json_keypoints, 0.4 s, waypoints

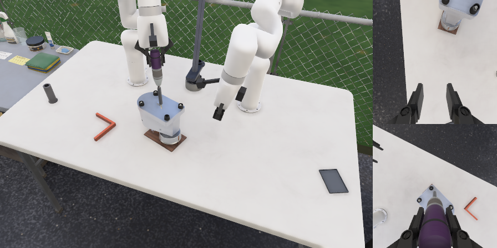R 462 4 455, 25 15 -96, 45 -89 -2, 37. L 514 267 334, 1 -18 -98, -100 0 -1, 40. Camera 1255 409 1010, -66 -24 -71, -34 94 0
{"right": {"points": [432.1, -14.2, 570.1, 449.6, 29.6, 456.2, 475.2, -21.0, 454.8]}, "left": {"points": [512.8, 288.6, 452.0, 483.6, 266.7, 333.8, 543.6, 266.7, 334.3]}}

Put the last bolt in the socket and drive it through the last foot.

{"right": {"points": [443.4, 17.0, 553.9, 459.3, 37.0, 436.2, 468.5, 19.2, 436.2]}, "left": {"points": [527.4, 325.7, 439.0, 497.5, 320.8, 319.1, 557.5, 320.7, 319.2]}}
